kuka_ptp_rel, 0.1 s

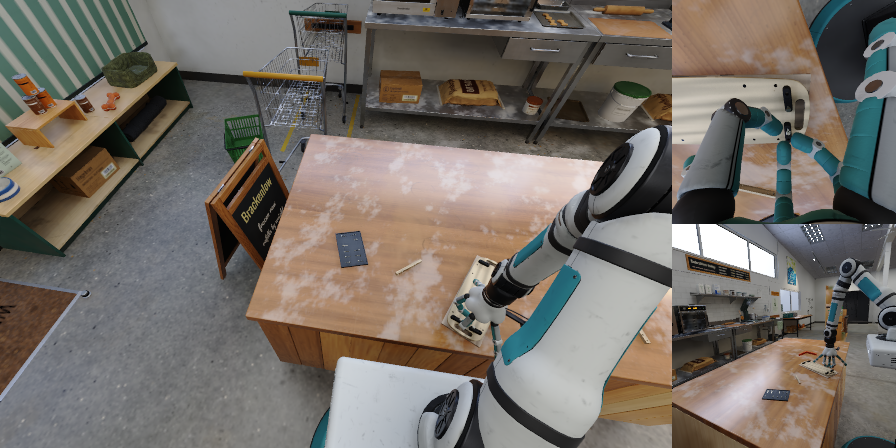R joints 25 34 133 2 12 -123, 387 -147 60, 1 0 -100, -12 99 0, 17, tips 0 -16 132, 112 -36 130, 10 13 133, -10 13 133, -112 -37 130. Torso joints 720. Base. Camera 17 197 900, 61 9 -78, 15 -99 0

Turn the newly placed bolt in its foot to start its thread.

PTP_REL {A1 1.13, A2 0.72, A3 0.08, A4 3.33, A5 -0.63, A6 3.20}
GRIP(16.9)
